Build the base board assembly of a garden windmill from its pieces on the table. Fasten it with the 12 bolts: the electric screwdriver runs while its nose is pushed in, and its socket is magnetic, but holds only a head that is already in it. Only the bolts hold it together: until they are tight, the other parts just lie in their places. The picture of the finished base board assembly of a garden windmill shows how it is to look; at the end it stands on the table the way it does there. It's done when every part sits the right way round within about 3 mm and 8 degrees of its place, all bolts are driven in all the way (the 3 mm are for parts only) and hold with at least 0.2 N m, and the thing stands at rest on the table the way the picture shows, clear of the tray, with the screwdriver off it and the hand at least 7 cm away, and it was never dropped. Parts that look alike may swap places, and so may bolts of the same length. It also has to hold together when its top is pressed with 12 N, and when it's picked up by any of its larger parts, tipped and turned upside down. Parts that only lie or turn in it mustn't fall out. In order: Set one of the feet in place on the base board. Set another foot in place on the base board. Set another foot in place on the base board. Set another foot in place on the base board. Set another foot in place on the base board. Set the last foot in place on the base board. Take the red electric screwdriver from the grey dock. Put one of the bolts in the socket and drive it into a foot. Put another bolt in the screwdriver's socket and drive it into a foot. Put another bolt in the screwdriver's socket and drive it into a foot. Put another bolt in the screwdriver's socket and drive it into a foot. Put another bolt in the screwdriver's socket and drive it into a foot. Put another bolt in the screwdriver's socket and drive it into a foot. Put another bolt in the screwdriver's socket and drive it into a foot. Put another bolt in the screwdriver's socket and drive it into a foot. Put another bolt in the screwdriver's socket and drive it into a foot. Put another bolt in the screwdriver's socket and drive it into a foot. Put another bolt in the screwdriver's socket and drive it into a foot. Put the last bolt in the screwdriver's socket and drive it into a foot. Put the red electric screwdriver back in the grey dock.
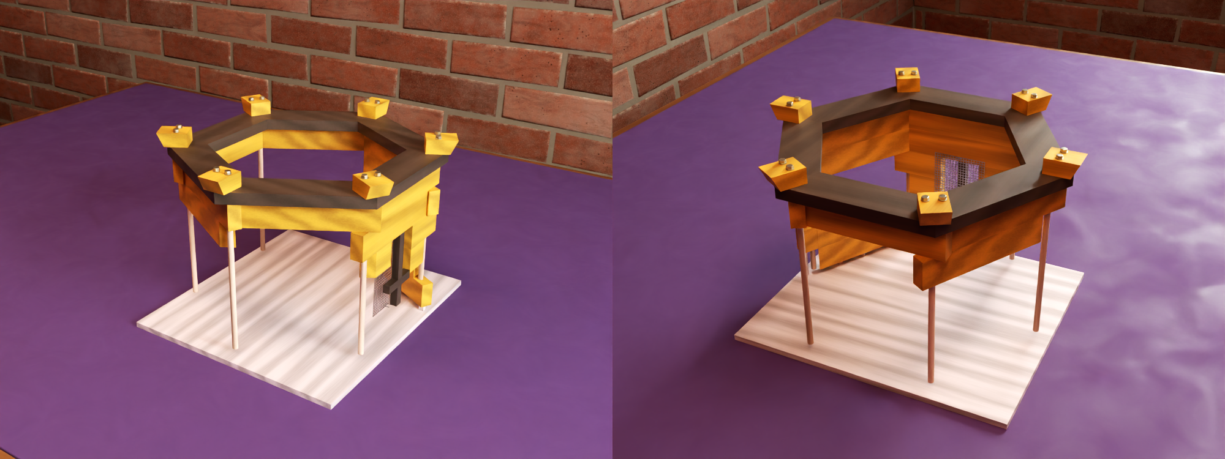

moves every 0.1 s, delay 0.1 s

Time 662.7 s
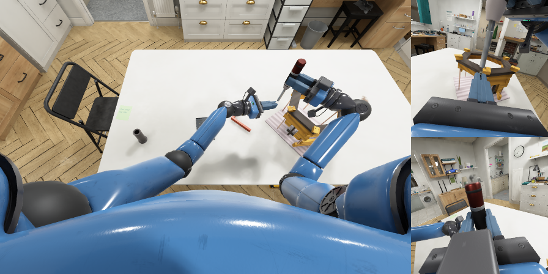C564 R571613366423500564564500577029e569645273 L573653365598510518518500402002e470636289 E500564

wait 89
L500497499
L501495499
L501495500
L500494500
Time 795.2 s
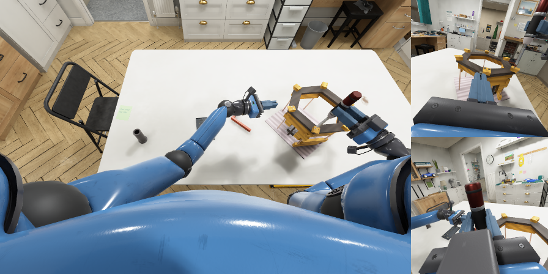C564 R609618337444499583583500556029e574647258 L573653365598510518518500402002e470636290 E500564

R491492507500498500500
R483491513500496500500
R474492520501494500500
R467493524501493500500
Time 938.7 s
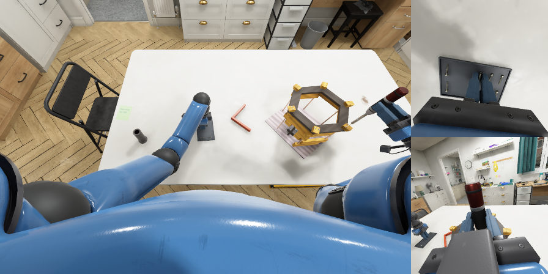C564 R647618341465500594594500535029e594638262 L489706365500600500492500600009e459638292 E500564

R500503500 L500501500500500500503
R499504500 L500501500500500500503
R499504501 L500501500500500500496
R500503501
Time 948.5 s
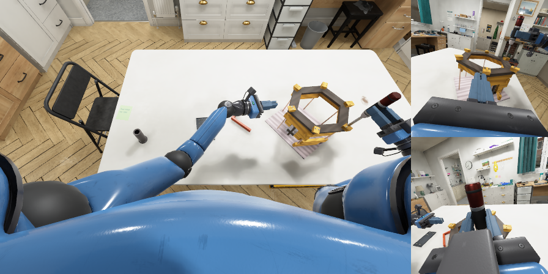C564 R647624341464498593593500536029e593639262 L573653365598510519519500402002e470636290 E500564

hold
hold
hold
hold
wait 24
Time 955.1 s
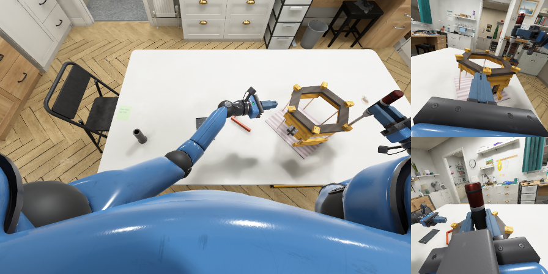C564 R646621340460500592592500540029e595637262 L573653365598510519519500402002e469636289 E500564

R499492499
R496494501501499500500
R491494504501498500500
R483494507500497500500
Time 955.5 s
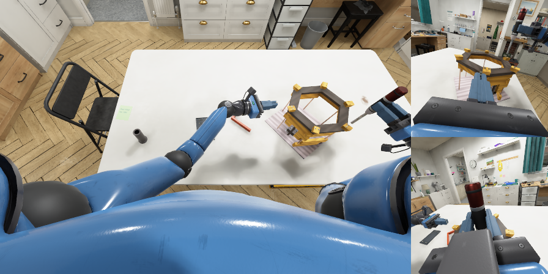C564 R645617341459499591591500541029e596636263 L573653365598510519519500402002e470636289 E500564

R472493510500495500500
R463493513500493500500
R457494514500492500500
R455494514501492500500
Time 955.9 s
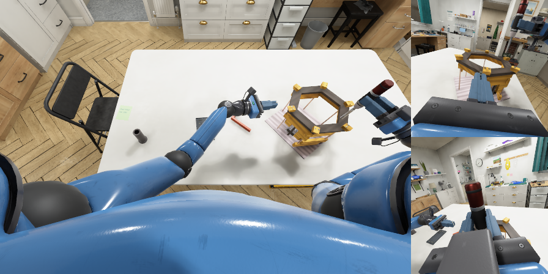C564 R634615345453500588588500547029e591639265 L573653365598510519519500402002e470636289 E500564

R454495514501492500500
R453496514500491500500
R452495514500491501500
R452496515500491500500
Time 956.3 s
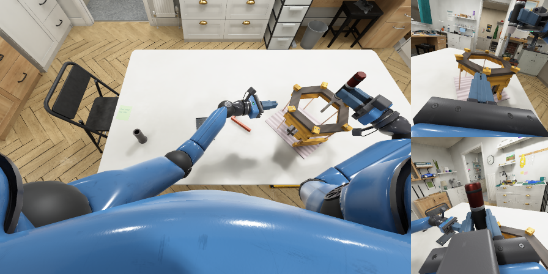C564 R614613352442500582582500558029e583642267 L573653365598510519519500402002e470636289 E500564

R453496515500492500500
R454497514501492500500
R453497514501491500500
R454497513500492500500
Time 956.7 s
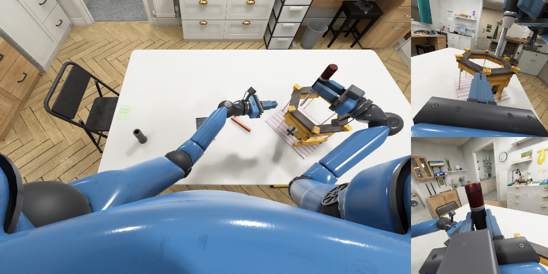C564 R591612359431499573573500569029e576644270 L573653365598510519519500402002e470636289 E500564

R457497512500493500500
R465498511500494500500
R475502508500495500500
R485504505
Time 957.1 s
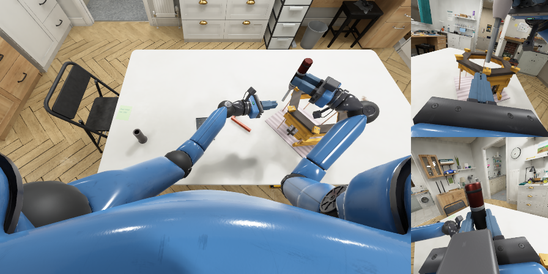C564 R574611365424500565565500576029e571645272 L573653365598510519519500402002e470636289 E500564

R493504502500499501500
hold
R500500500
R500499500
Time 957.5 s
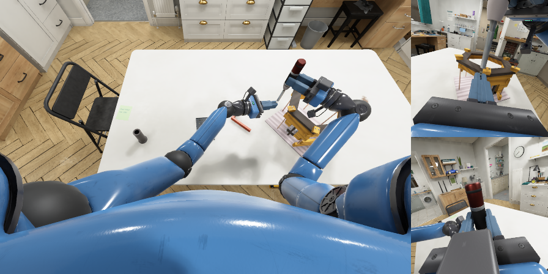C564 R571613366423499564564500577029e569646272 L573653365598510519519500402002e470636289 E500564

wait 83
L500499500
L499496499
L499494498
L499494499
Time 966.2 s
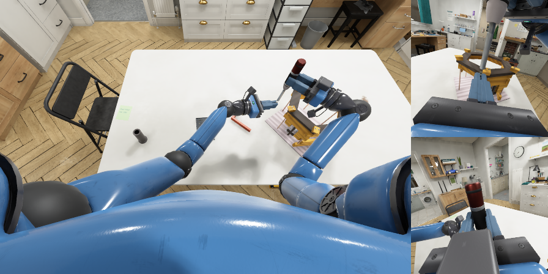C564 R571613366423499564564500577029e569646272 L573652365598510519519500402002e470636289 E500564

L500495499
L500496500
L500497499
L500496499
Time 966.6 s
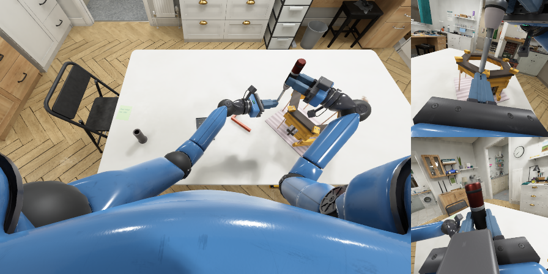C564 R571613366423499564564500577029e569646272 L573651365598510519519500402002e469636289 E500564

L500496499
L500495500
L500494500
L500494500
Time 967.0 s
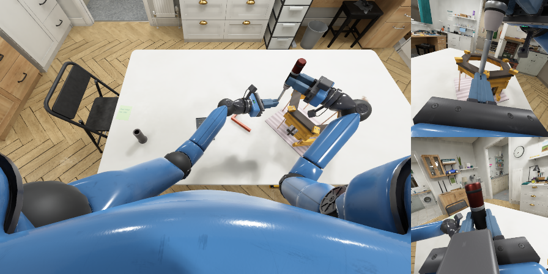C564 R571613366423499564564500577029e569646273 L573650365598511519519500402002e469636288 E500564

L500494500
hold
L500495499
hold
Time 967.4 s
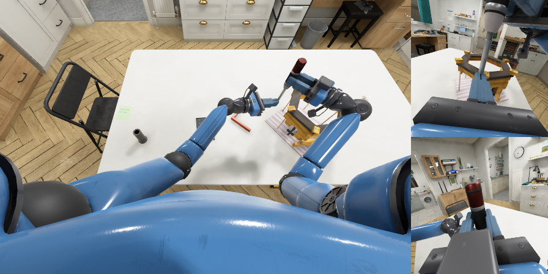C564 R571612366423499564564500577029e569646273 L573649365598511519519500402002e469636288 E500564

L500496499
hold
L501497500
L501499500
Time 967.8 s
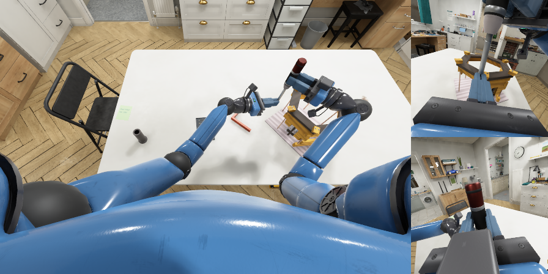C564 R571612366423499564564500577029e569646273 L573648365598511518519500402002e469637288 E500564

L500500499
R499502500500500500500 L500501499
L500501500
hold
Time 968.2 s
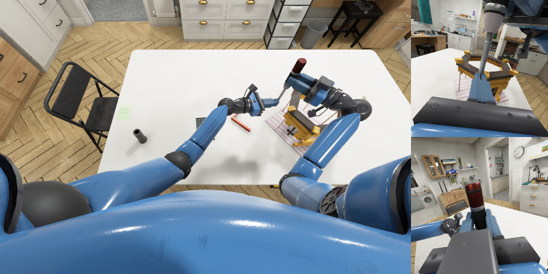C564 R571613366423499564564500577029e569646273 L573649365598510519519500402001e469636289 E500564

hold
hold
hold
hold
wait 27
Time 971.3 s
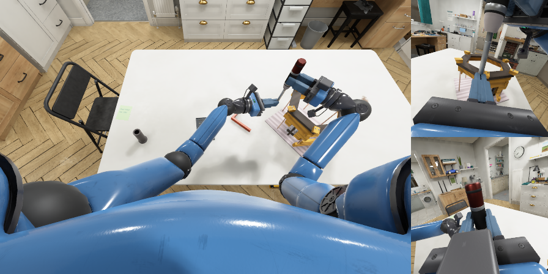C564 R571613366423499564564500577029e569646273 L573649365598510519519500402001e469636289 E500564

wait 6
L500499499500500499514
L500499499500500499508
hold
hold
hold
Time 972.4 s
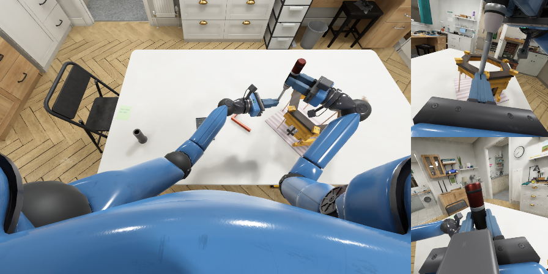C564 R571613366423499564564500577029e569646273 L573649365598510519519500402001e469636289 E500564

hold
hold
hold
hold
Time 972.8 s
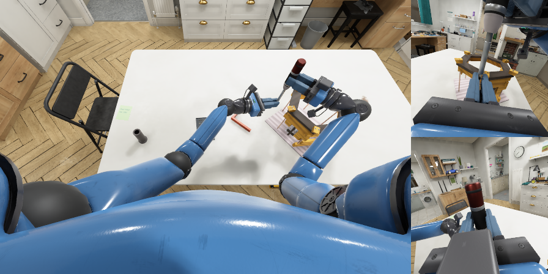C564 R571613366423499564564500577029e569646273 L573649365598510519519500402008e469636289 E500564

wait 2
L498499499
L496498499
R504499500500501500500 L493498498
R510500500500503500500 L490498498501501500500
R521499500501506499500 L486500498503501501500
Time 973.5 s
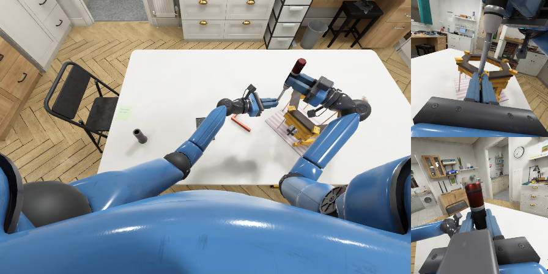C564 R571613366423499564564501577029e569646272 L572649364598510518519500402008e468637288 E500564

R532497500500509500500 L484502497505501503500
R542497501500512501500 L483504497511503506500
R549498502500514501500 L482507499518505509500
R552498503500515501500 L481510501523507511500
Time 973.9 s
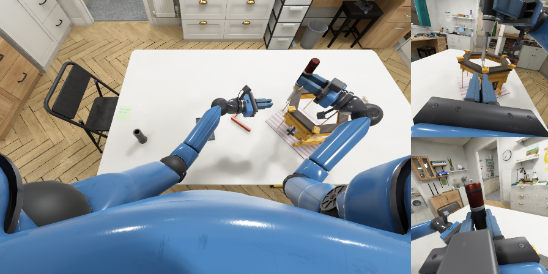C564 R585613366432499573573501568029e573645272 L565650363598513517516510402008e465639286 E500564

R553498503500516501500 L481511501526509513500
R554498503500516500500 L480513502527510514500
R554497503500516500500 L479513501527511514500
R554497502500516500500 L478514501527511514500
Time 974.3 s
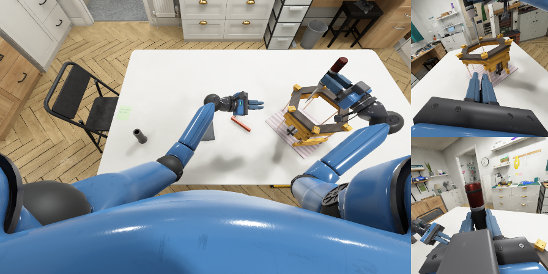C564 R608612368451499587587501549029e579643271 L556655364596526512498548412008e461640287 E500564

R554497500500516500500 L479514501527512514500
R554497500500515500500 L479514501526514514500
R555497502501515499500 L479514502525514515500
R554498502500516499500 L478513503525515515500
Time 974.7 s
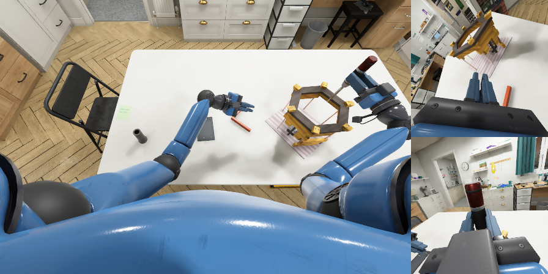C564 R632612368472499596596501528029e586640271 L547661365591541508471575441008e459640288 E500564

R551498501500515500500 L478512503524516515500
R543500499500513500500 L477512503523517515500
R533504499500510499500 L477513502523518515500
R520506499500506499500 L477513502522520515500
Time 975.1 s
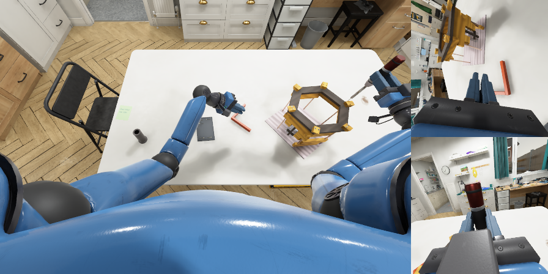C564 R654612368493499600600501507029e592636272 L537667366581558506443580481008e458640289 E500564

R509507500500503500500 L476513502521521515500
R502506500 L475513502520521515500
R499504500 L475514503518521516500
R499502500 L474514503517522516500
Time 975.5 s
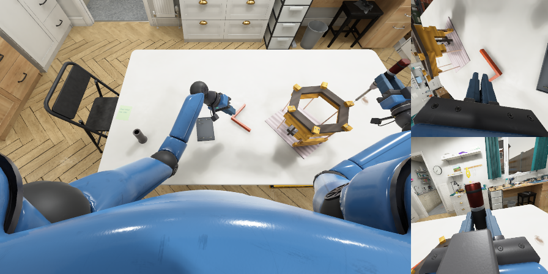C564 R660615368499499600600500501029e593636272 L526673367567574504428564526008e457639290 E500564

L474514503516524516500
L473514503515525516500
L473514503513525516500
L472514502511526517500
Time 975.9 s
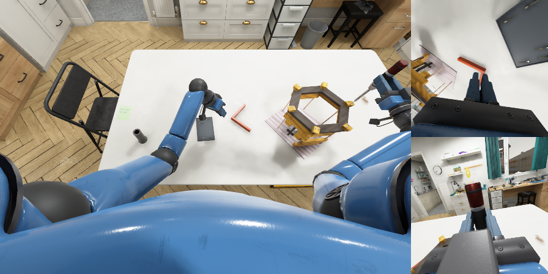C564 R660616369499499600600500501029e593636272 L515679368549587503433536565008e457638292 E500564

L472514503510526517500
L472514503508527517500
L472514503506527517500
L473513503504527516500
